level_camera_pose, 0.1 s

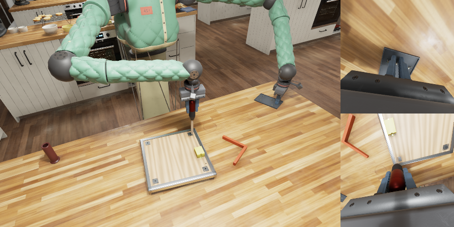R 63 618 777, 0 100 0, -98 0 -20, 32. L 617 806 1046, 0 100 0, -65 0 -76, 9. Base. Camera 821, -4 63 77, 100 7 0
R516654444500600500402500480032 L654701512500600500435500424009 B500500500

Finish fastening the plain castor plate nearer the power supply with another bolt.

R516654444500600500402500480000 L654702512500600500435500424009
